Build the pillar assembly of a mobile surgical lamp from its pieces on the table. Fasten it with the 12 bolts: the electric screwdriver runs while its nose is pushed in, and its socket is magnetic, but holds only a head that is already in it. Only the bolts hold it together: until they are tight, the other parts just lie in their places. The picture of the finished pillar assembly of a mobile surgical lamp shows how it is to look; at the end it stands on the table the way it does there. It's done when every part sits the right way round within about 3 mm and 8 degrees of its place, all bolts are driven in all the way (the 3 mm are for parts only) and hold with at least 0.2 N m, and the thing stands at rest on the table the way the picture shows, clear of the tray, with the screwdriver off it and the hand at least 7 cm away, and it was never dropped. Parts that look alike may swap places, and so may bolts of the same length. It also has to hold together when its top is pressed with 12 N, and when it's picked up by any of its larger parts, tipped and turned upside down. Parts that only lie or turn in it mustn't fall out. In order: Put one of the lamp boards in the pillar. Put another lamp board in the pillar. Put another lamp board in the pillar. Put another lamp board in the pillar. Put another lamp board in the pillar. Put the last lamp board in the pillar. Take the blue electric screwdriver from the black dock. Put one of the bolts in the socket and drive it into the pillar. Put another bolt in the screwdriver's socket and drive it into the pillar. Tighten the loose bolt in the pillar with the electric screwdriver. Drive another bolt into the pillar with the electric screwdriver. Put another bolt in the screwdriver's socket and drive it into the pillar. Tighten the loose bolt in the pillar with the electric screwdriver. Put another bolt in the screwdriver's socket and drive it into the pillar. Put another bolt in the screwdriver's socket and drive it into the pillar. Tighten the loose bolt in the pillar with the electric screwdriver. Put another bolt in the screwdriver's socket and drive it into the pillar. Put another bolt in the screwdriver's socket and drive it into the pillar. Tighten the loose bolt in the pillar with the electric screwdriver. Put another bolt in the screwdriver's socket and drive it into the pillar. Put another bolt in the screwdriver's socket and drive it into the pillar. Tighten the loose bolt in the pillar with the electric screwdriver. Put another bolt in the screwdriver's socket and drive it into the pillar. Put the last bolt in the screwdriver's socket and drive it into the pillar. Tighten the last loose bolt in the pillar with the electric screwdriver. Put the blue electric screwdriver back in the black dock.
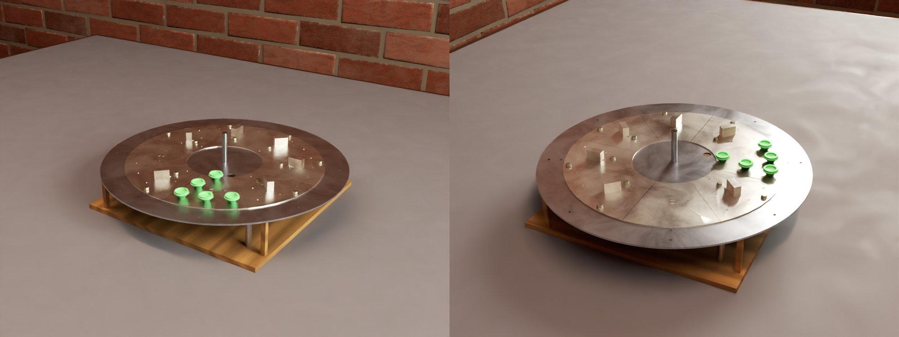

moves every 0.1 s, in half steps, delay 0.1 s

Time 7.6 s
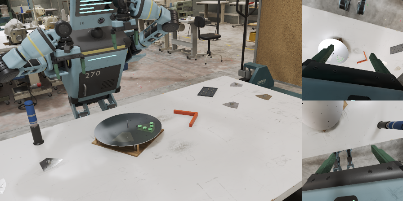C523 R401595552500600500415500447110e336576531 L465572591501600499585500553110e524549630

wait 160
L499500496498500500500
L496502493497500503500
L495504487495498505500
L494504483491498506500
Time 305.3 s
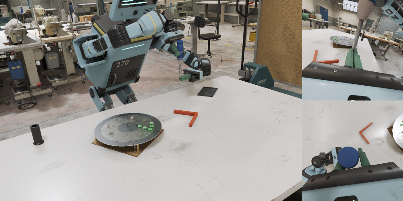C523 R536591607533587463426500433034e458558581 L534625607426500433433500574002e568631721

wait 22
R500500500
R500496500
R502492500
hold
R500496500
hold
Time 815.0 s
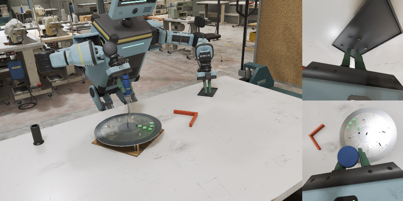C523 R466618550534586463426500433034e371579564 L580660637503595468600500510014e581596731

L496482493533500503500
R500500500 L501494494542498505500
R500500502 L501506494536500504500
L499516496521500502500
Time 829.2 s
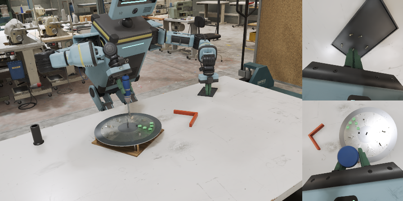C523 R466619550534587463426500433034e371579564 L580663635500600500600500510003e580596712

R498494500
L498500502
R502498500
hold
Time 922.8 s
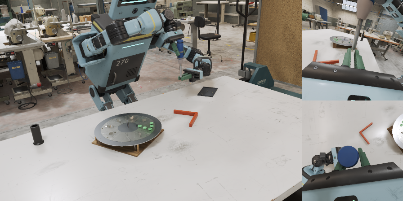C523 R536591607534587463426500433034e456553581 L534625607425500434434501575011e572622721

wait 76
R498492500 L503502503
R498484500 L510504508502500500500
R495482495 L518510517513498503500
R488486484 L526520525531498510500
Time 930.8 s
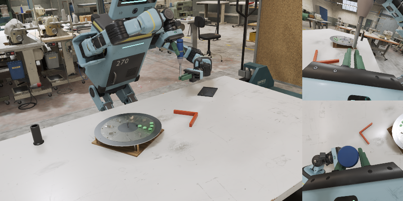C523 R536589606534587463426500433034e456552581 L535625608425500434434501575011e572622722

R472494465 L528526525548496514500
R455506444 L522528518563494517500e527438512
R443514427 L518530515570490519500
R439518419 L519528514572484521500
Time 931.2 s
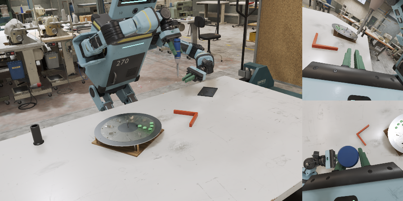C523 R531589599534586463426500433034e449553576 L541631613427516434433469567011e576613726

R437518420 L522528518574478521500
R437518420e417518459 L523526520574476519500
R437516418 L525526521571472517500
R439518419 L523524522569466518500
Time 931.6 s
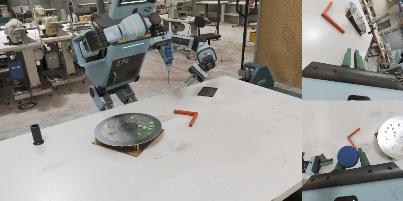C523 R517593581534586463426500433034e432557565 L545637616432540439433431529011e580600726

R439518419 L526524523569462516500e508436492
R437518418 L528522525567460514500
R434516416 L528520527564456511500
R437516418e418520491 L531520528563452509500
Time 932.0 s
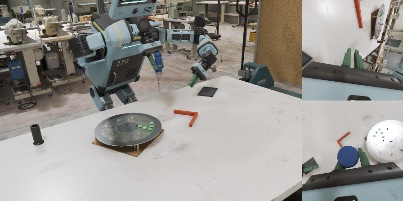C523 R504597563534586463426500433034e413563559 L551642621442562448442423473011e582587725

R440518423 L533516528561448507503
R448522430 L535514527557446506500
R457536444 L534518533554442503496
R472538465 L535510531551440499500e495460489
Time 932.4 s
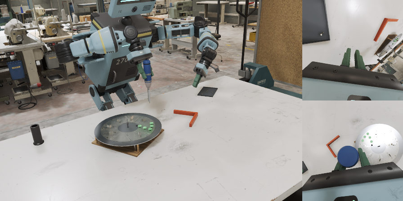C523 R491602546534587463426500433034e397569558 L558646627456580460467444424014e582575722

R484546485 L536508533549438498500e496476491
R493546495e490516500 L538508533546434494500e496484493
R498538500 L538506533543432491500e496488493
R500518500 L538502535539432489500e496486493
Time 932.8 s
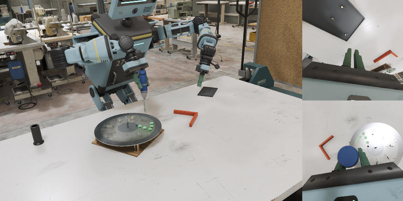C523 R486612541533587463426500433034e391574558 L566648635473593475508476403010e581568720

R500510500 L539504537536430486500e499494494
R500502500 L538508535531430483500e500500492
L534522532525438484503e501510487
L526534525519452486503
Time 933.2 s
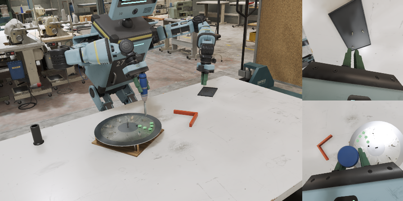C523 R486615541534586463426500433034e391575558 L575649642492599491555497417010e580567719

L516540515512470489496
R500496500 L508538507
L503532503
L500522500
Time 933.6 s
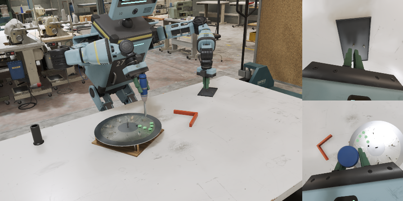C523 R486616541534586463426500433034e391575558 L579657646501600500574500432007e581570716

L498512500
L500504500
hold
hold
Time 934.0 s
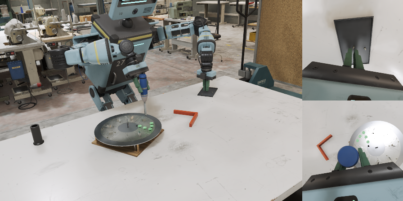C523 R486615541534586463426500433034e391575558 L579660646501600500574499432007e581571715

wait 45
R500500502 L498502500500504500500
R502504502 L498508500500510500500
R505506503 L498512498500514500500
R502506502 L500510500500510500500
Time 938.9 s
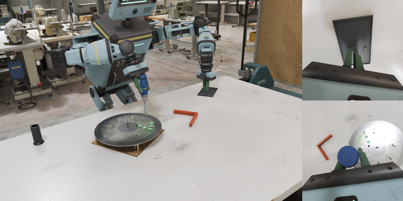C523 R487616541534586463426500433034e391575558 L579661646501600500570499429007e581572715

R500506502 L502508500
R500506500 L500508500
R500504500 Le502512502
L500502500
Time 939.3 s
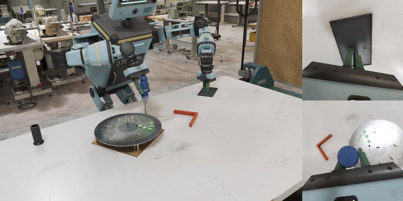C523 R487618541534586463426500433034e392576558 L579663645501600500568499427007e581573714

hold
hold
hold
hold
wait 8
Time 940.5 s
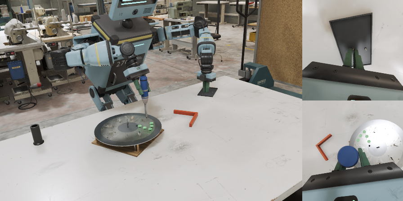C523 R487618541534586463426500433034e392576558 L579663645500600500568500427007e581574715

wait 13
L500502500500500500503
R500500500 L500502500500500500503
R500502498 L500502500500500500497
R500502498
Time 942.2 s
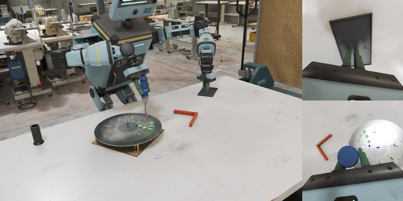C523 R487618541534586463426500433034e392576558 L579663645500600500568500427010e581574715

R502502498
R502500500 L500502502
R502500502
R500500502 L502502502
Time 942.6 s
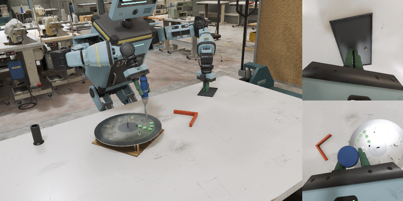C523 R487619541533587463426500433034e392577558 L579663646500600500568500427004e581574715

R498500502 L503502503
L505502505
R498500500
R498500498 L505502503
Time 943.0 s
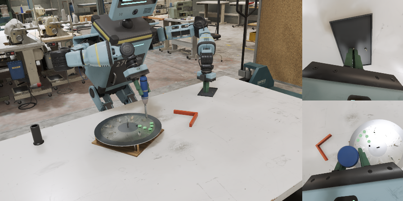C523 R487619541534586463426500433034e392577558 L579663646500600500568499427004e581574715

R500500498
R502498498 L503502503
R504498499 L503502503500500500495
R502498502
